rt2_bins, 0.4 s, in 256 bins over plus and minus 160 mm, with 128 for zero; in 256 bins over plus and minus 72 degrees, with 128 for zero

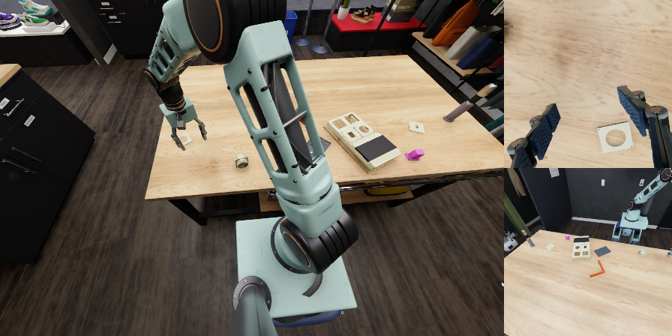R 455 331 881, 0 0 -100, -49 87 0, 85. Base. Camera -14 129 1428, 50 -5 -87, -9 -100 0

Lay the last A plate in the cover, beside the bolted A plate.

0 152 154 115 128 128 129 98 128 128 128
